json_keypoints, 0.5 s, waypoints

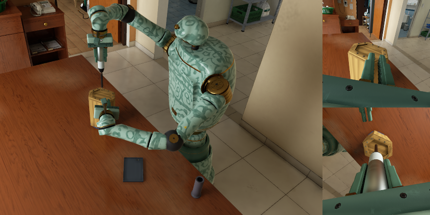R 530 -120 436, 0 0 -100, 99 -17 0, 31. L 537 -22 254, -27 -96 -11, -95 28 -12, 9. Base. Camera 835 1080 1133, -38 -69 -62, -90 42 9
{"right": {"points": [530.2, -119.5, 556.2, 505.0, -115.4, 436.3, 554.9, -124.0, 436.2]}, "left": {"points": [568.8, 93.1, 267.8, 523.2, -17.7, 252.5, 550.8, -25.8, 256.1]}, "base": [0.0, 0.0, 0.000]}

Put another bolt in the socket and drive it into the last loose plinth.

{"right": {"points": [572.0, -162.2, 541.3, 561.6, -160.2, 421.4, 581.3, -163.6, 421.3]}, "left": {"points": [537.8, 134.5, 264.5, 498.6, 42.5, 196.6, 520.6, 27.9, 210.2]}, "base": [0.0, -0.3, 0.000]}
